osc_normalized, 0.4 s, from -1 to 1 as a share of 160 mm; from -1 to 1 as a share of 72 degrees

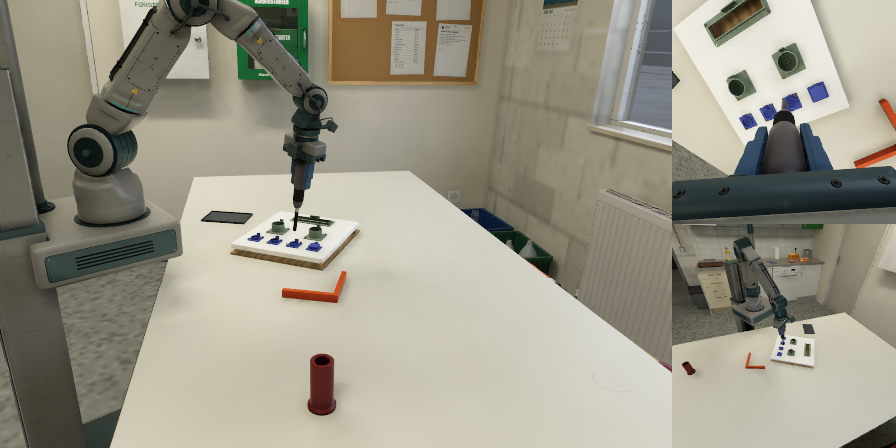R 503 -134 214, -1 17 -99, 15 -97 -17, 34. Base. Camera -253 -1186 569, 60 72 -34, 77 -64 2

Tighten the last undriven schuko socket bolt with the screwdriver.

[-0.167, 0.076, 0.047, -0.104, 0.005, -0.301, 1.00, 0.000, 0.000, 0.000]
